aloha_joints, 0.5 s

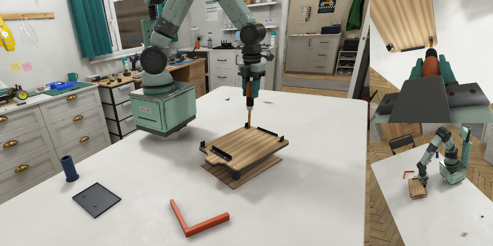R joints -36 27 -27 118 19 39 105, 398 74 235, 0 0 -100, -95 31 0, 34. Camera 717 -763 517, -57 71 -41, 80 59 -8
[-0.634, 0.475, -0.464, 2.065, 0.334, 0.672, 1.841, 0.36]

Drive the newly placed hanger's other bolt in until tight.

[-0.625, 0.487, -0.455, 2.069, 0.346, 0.657, 1.831, 0.26]
